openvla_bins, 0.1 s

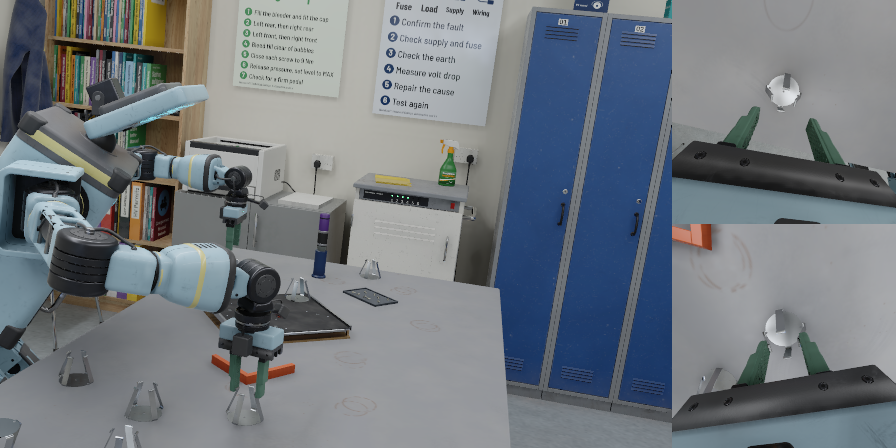R -166 306 1375, -10 98 20, 93 16 -34, 43. L -320 61 2268, -11 97 19, -13 18 -97, 66. Base. Camera 649, 11 -97 -20

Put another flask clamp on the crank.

129 121 126 128 128 128 76 128 128 128 128 128 128 152 128 128 128
